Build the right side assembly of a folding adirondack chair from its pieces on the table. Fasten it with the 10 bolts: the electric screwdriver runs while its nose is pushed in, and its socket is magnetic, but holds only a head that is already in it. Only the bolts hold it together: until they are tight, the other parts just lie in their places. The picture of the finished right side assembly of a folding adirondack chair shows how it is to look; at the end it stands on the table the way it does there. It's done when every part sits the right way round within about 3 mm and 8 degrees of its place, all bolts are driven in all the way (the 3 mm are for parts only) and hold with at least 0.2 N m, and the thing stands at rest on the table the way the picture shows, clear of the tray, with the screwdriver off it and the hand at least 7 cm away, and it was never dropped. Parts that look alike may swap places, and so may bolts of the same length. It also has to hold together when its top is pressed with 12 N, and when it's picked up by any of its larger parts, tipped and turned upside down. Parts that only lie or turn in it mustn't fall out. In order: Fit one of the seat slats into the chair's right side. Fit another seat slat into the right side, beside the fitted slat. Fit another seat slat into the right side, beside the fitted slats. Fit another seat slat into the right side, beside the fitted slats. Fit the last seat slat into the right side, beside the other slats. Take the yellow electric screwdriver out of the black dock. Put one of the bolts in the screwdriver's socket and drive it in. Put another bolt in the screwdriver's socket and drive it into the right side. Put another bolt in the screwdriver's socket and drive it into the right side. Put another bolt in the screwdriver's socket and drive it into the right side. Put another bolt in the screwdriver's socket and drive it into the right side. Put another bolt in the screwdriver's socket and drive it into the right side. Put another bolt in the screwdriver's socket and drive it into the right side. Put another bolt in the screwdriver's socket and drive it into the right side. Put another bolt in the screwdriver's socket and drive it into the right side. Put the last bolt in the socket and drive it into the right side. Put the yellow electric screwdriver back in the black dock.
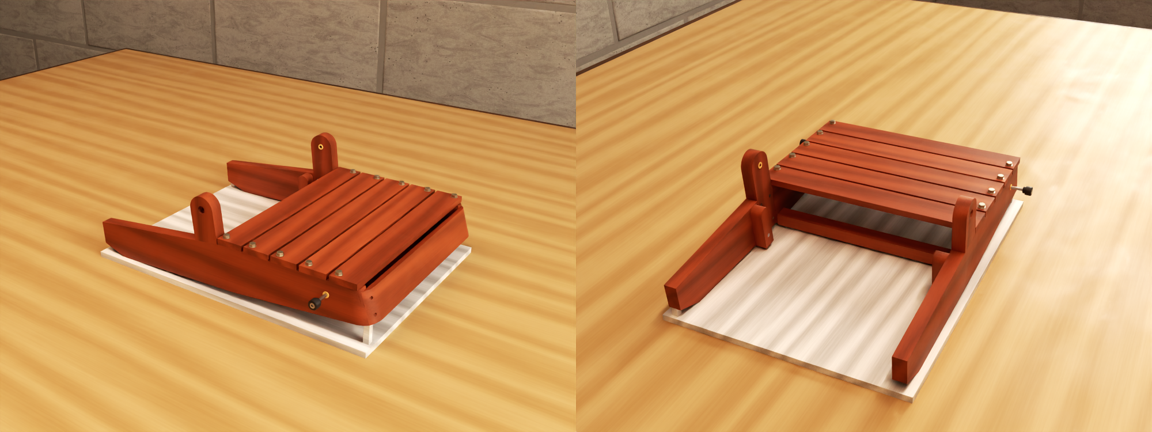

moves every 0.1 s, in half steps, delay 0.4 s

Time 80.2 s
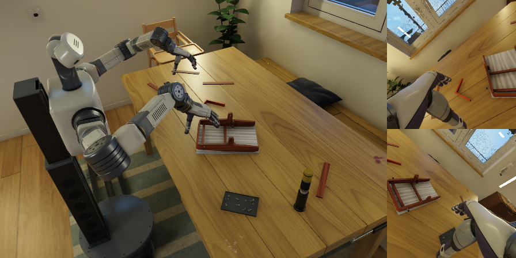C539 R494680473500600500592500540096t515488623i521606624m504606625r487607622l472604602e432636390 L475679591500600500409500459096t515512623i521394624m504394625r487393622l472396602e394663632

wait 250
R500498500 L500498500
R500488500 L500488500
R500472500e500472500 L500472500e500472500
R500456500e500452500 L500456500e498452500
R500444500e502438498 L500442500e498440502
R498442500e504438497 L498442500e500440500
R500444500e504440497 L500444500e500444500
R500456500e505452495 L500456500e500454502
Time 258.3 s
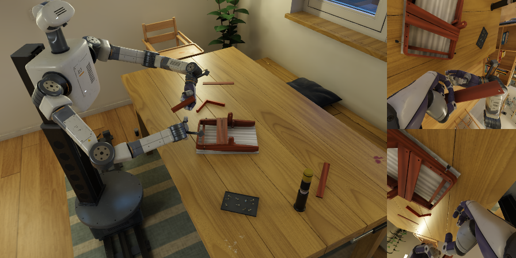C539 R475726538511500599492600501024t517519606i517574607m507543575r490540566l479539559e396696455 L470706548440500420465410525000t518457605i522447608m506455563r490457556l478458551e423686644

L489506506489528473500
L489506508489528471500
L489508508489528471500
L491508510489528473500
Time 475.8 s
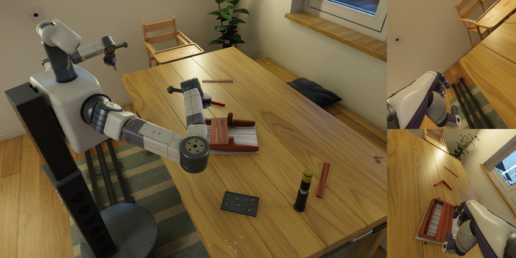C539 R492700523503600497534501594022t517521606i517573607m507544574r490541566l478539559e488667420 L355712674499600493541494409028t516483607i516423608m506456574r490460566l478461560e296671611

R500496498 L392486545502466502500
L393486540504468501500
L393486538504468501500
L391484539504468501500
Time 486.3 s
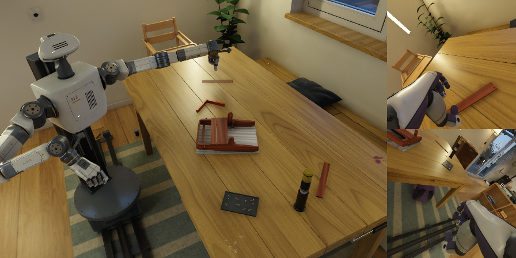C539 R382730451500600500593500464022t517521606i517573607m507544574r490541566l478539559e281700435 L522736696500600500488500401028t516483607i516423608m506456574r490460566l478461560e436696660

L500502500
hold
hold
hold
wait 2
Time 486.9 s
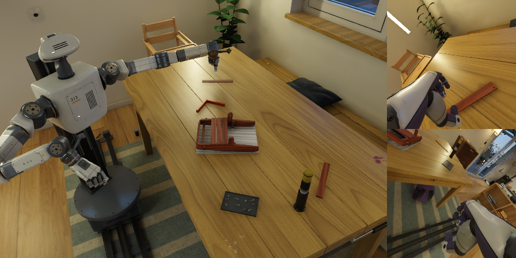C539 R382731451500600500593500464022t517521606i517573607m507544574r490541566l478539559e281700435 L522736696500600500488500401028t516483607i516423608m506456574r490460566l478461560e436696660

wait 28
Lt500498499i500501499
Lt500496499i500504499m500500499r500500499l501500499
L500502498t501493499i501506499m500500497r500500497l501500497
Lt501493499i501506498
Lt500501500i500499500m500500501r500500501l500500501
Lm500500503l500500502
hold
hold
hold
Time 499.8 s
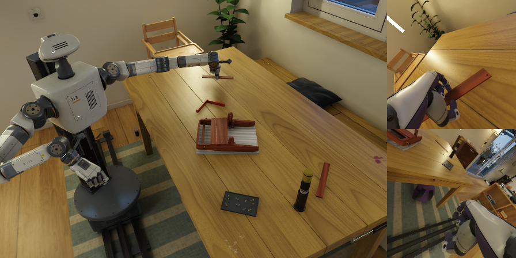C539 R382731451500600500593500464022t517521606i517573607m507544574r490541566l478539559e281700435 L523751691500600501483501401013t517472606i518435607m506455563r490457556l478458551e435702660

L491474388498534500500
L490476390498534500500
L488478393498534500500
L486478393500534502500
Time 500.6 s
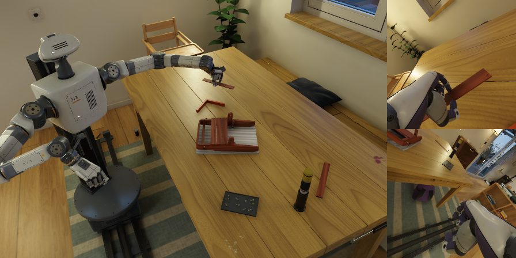C539 R382731451500600500593500464022t517521606i517573607m507544574r490541566l478539559e281700435 L521740650501600500444501417012t517472606i518435607m506455563r490457556l478458551e431699665

L474480393500536500500
L474482393498536500500
L474482393498536500500e521516468
L476482393500536500500
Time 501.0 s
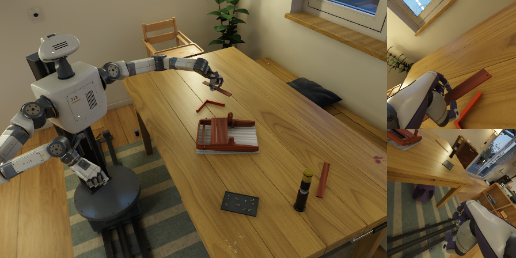C539 R382731451500600500593500464022t517521606i517573607m507544574r490541566l478539559e281700435 L517735628501600500426501433012t517472606i518435607m506455563r490457556l478458551e433701662

L474484395500536500500t500493496
L470486396500538502500
L466486396498538502500
L462488395498538500500
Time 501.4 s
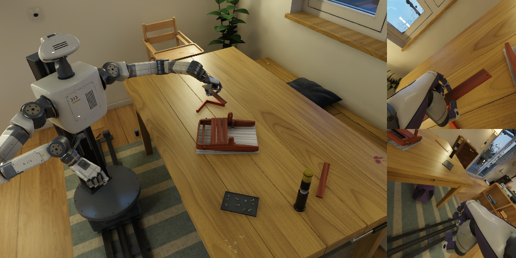C539 R382731451500600500593500464022t517521606i517573607m507544574r490541566l478539559e281700435 L512731607501600500412501453012t517472606i518435607m506455563r490457556l478458551e437706656

L458488394500538500500
L456488394500538500500
L454490396500538500500e520508448
L450492399498538500500
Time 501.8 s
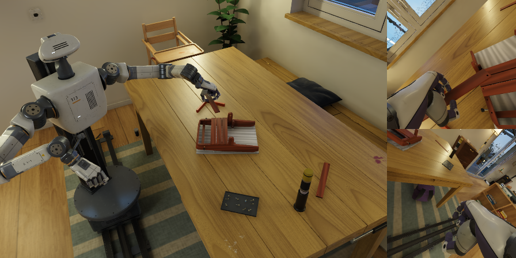C539 R382731451500600500593500464022t517521606i517573607m507544574r490541566l478539559e281700435 L506728586500600500403500477012t517472606i518434607m506455563r490457556l478458551e442709647

L447490401498538500500
L446492408498536500500t499494497
L452494419500534500500
L463496437500528500500
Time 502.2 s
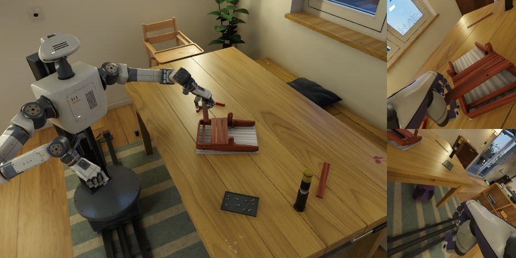C539 R382731451500600500593500464022t517521606i517573607m507544574r490541566l478539559e281700435 L498726565500600501400500503012t517472606i518434607m506455563r490457556l478458551e446713636

L475498458500518500500
L485500474498510500500
hold
hold
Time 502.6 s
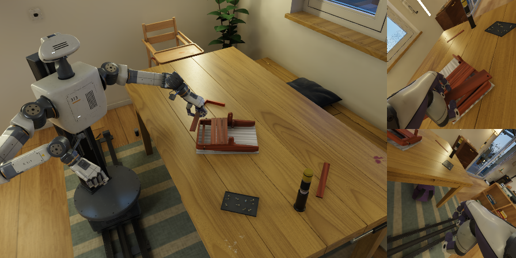C539 R382731451500600500593500464022t517521606i517573607m507544574r490541566l478539559e281700435 L487724546501600500404501528012t517472606i518434607m506455563r490457556l478458551e448714626

hold
hold
hold
hold
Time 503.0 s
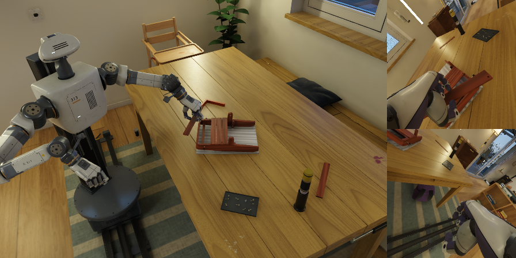C539 R382731451500600500593500464022t517521606i517573607m507544574r490541566l478539559e281700435 L484724540501600500407501537012t516472606i518434607m506455563r490457556l478458551e449715622

L500498500
R500492500 L500490500e502486502
R500478500e500478500 L500476500e502474502
R500462500e500460500 L500462500e500460500
R500450500e500448500 L498452500e500450500
R500440500e500438500 L498442500e500438500
R500434500e500432500 L500434500e500432500
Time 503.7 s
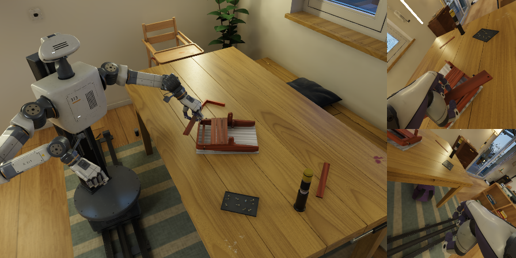C539 R382730451500600500593500464022t517521606i517573607m507544574r490541566l478539559e281700435 L484724540500600499407501537012t516472606i518434607m506455563r490457556l478458551e449715622

R500428500e498428502 L500428500e498426498
R500426500e498426502 L500426500e496424499
R500428500e499428504 L500428500e492426499
R500434500e499434506 L500434500e489432498
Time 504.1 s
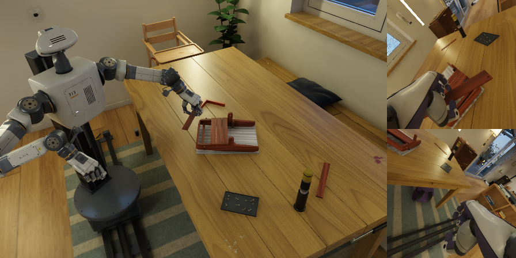C539 R382721451501600500593499464022t517521606i517573607m507544574r490541566l478539559e281690435 L484714540500600499407501537012t516472606i518434607m506455563r490457556l478458551e449705622

R500444500e499442506 L500442500e488438498
R500456500e499454506 L500454500e486450498
R500468500e499466506 L502468500t501494497e486464498
R500482500 L500484500e486480498
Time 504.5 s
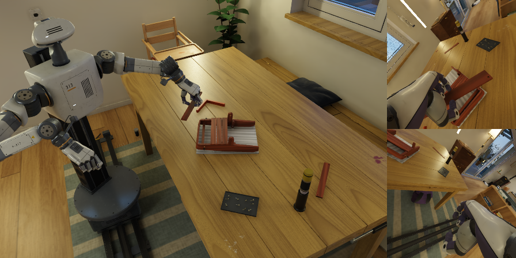C539 R382706451501600500593499464022t517521606i517573607m507544574r490541566l478539559e281676434 L484700540501600499407501536012t516472606i518434607m506455563r490457556l478458551e451691622

Re499494506
Le492496499
L500500500
hold
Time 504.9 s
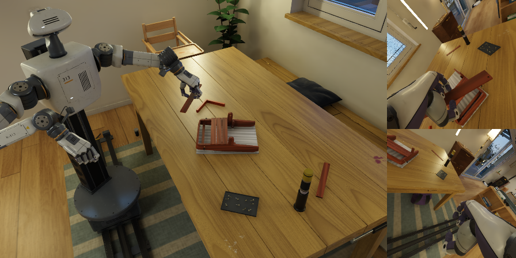C539 R382697451500600500593500464022t517521606i517573607m507544574r490541566l478539559e281666434 L484690540501600499407501536012t517472606i518434607m506455563r490457556l478458551e451681622

hold
Lt500494497
R502498502
B502500504
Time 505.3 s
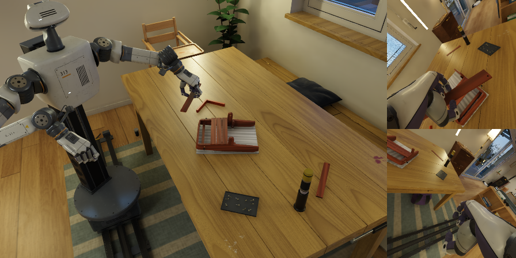C539 R382696451500600500593500464022t517521606i517573607m507544574r490541566l478539559e281665435 L484690540500600499407501537012t517472606i518434607m506455563r490457556l478458551e449680622

L502500500 B505498511
R502500500 B508495521
B512492532
B516490542
B520487550
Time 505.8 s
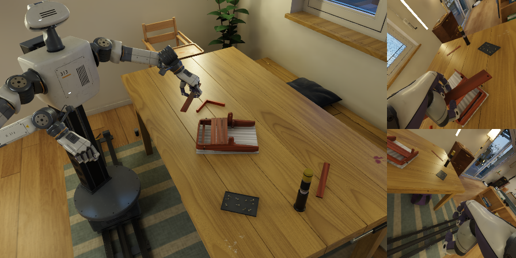C539 R383696451501600500593499464022t517521606i517573607m507544574r490541566l478539559e282665435 L484689540501600499407501536012t517472606i518434607m506455563r490457556l478458551e449680623

B523484557
B525481564
L500500498502502502500 B526478570
B527475575
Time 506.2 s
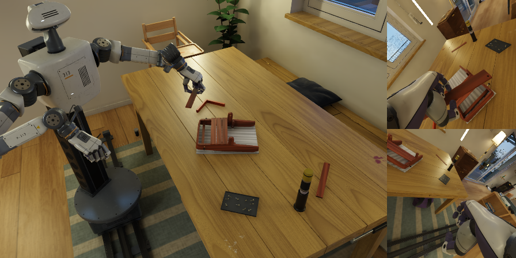C539 R395696451501600500596499472022t517521606i517573607m507544574r490541566l478539559e296665427 L488689549501600499404501528012t517472606i518434607m506455563r490457556l478458551e446680628

B529471580
B528468582
L502500500 B526466584
B524465584
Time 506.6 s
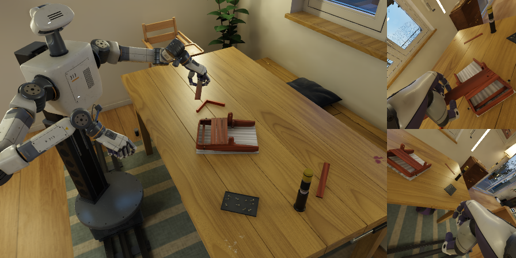C539 R420696454500600500600500490022t517521606i517573607m507544574r490541566l478539559e327665412 L494690567500600500401500511012t517472606i518434607m506455563r490457556l478458551e438680637

B522463583
B519463581
B516464577
B513466572
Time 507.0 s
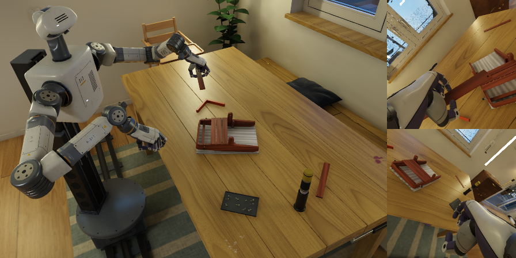C539 R448696462500600500599500514022t517521606i517573607m507544574r490541566l478539559e368665399 L494690589500600500401500487012t517472606i518434607m506455563r490457556l478458551e423680644

B510468567
B507472560
B505476552
B503480544
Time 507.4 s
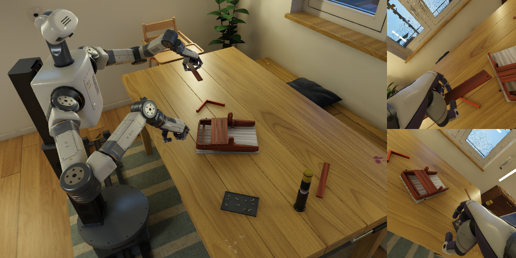C539 R470696474500600500593500537022t517521606i517573607m507544574r490541566l478539559e407665394 L484689609500600500407500464012t517472606i518434607m506455563r490457556l478458551e403680646

B502484535
B501488526
B500492516
hold
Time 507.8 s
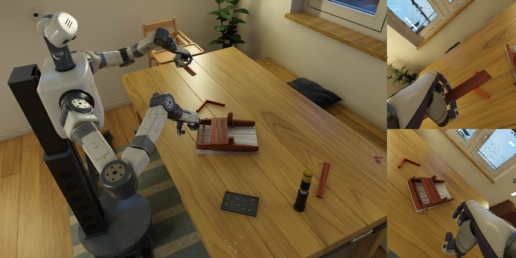C539 R482696486500600500585500553022t517521606i517573607m507544574r490541566l478539559e434665396 L471689621500600500415500448012t517472606i518434607m506455563r490457556l478458551e385680642

hold
hold
hold
hold
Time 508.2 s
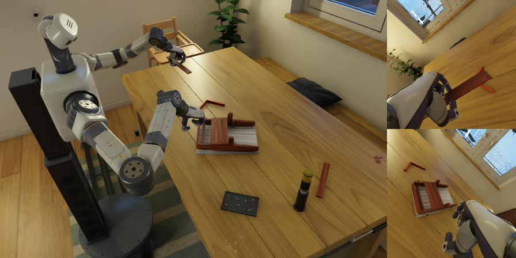C539 R486696492500600500580500560022t517521606i517573607m507544574r490541566l478539559e445665398 L464689625500600500419500441012t517472606i518434607m506455563r490457556l478458551e376680640

hold
hold
hold
hold
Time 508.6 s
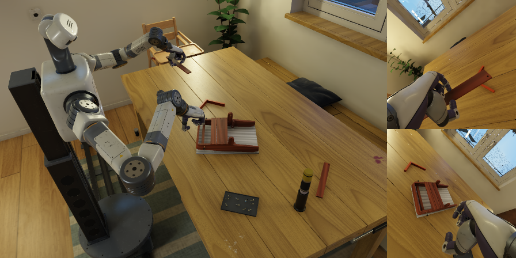C539 R486696492500600500580500560022t517521606i517573607m507544574r490541566l478539559e446665398 L464689625500600500419500441012t517472606i518434607m506455563r490457556l478458551e376680640

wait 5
Lt499494497
hold
Rt499498500i499502500
R501500504500502502500 L500496500
R501502508501506506500 L500490500
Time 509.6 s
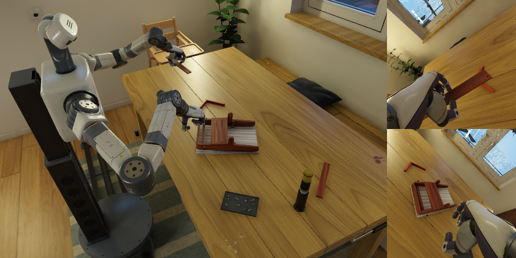C539 R486696492500600500580500560022t517521606i517573607m507544574r490541566l478539559e446665398 L464689625500600500419500441012t517472606i518434607m506455563r490457556l478458551e376680639

R503506516502510514500 L500484500t501494497
R506508523505516517500 L500478500
R507510531506520523500 L500470500
R508512535507522527500 L500464500
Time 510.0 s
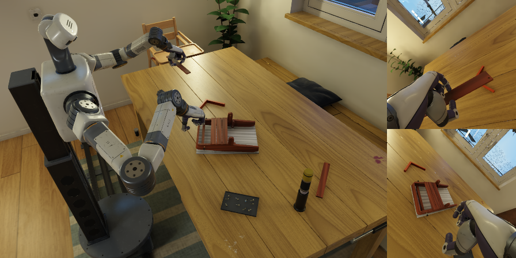C539 R486696492500600501580500559025t516519606i516574607m507544574r490541566l478539559e446665398 L464689625500600500419500441012t516472606i518434607m506455563r490457556l478458551e376680639

R506512535507524529500 L501466496494498501500
R506512537507526529500 L504474487490494504500
R506512535507526529500 L510488478483488507500e527482493
R508512537507524529500 L513498471479484508500e526476496
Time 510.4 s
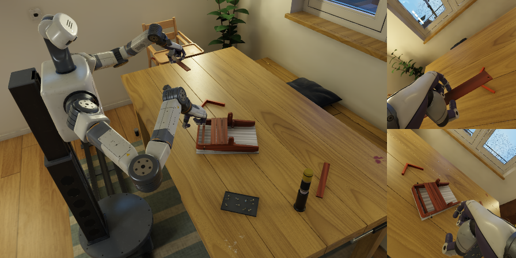C539 R486698497486599505586510550025t516519606i516575607m507544574r490541566l478539559e450668403 L464684625500600500419500441012t517472606i518434607m506455563r490457556l478458551e378678640

R508514535507524529500 L518508464473480509500e524472498
R504514538507524529500 L520514460469480509500e522472496
R504514538507526531500 L522514460466478512500e522470496
R506512537507526529500 L520514460467478512500e518472497
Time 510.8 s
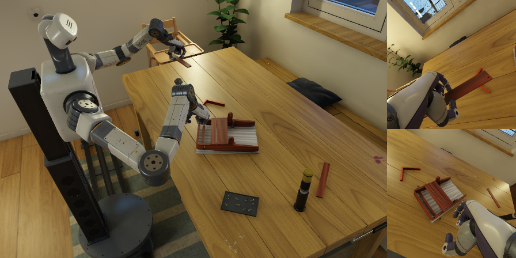C539 R487700505468594514590526535025t516519606i516575607m507544574r490541566l478539559e456672412 L465680622497600492423492437012t517472606i518434607m506455563r490457556l478458551e382675639

R504514536507526529500 L519516458467478512500e518476497
R504514534507524529500 L519516458467478510500
R504516534507524529500 L519518458465478510500
R504514536507526529500 L517520459467478510500e519516483
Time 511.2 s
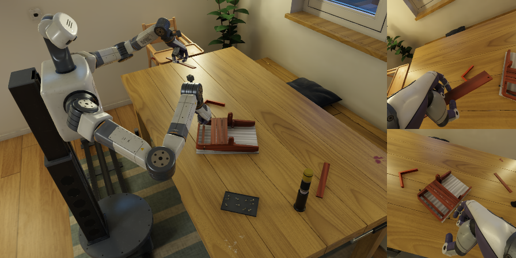C539 R487702513452584525587543522025t516519606i516575607m507544574r490541566l478539559e460675420 L469682613493595470434473430012t517472606i518434607m506455563r490457556l478458551e387669638

R502516538507526529500 L517520459467478512500
R502516538507526529500 L515520459467478512500
R504518536507526529500 L515520459467478512500
R506516535507526529500 L517518459467476510500
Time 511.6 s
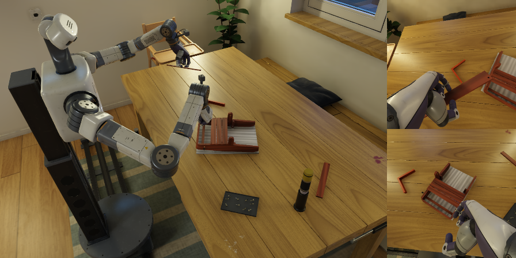C539 R488705520442572538580560510025t516519606i516575607m507544574r490541566l478539559e462679426 L473685604492585448447453430012t517472606i518434607m506455563r490457556l478458551e391668636

R506516535507524529500 L517518459467478510500
R504514536507524529500 L517518457467478510500
R502514536507526529500 L515516457467478512500
R500516535507526529500 L515518457467478512500
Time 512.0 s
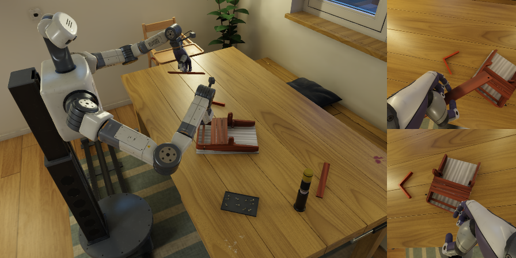C539 R488707528436557552567575500025t516519606i516575607m507544574r490541566l478539559e463682432 L476689595496571430462434435012t517472606i518434607m506455563r490457556l478458551e394672632

R500516535507526531500 L515520457467478510500
R500516536507526529500 L517522457467478510500
R500516538509526529500 L517522455465478510500
R500516536507524529500 L516520453466478512500
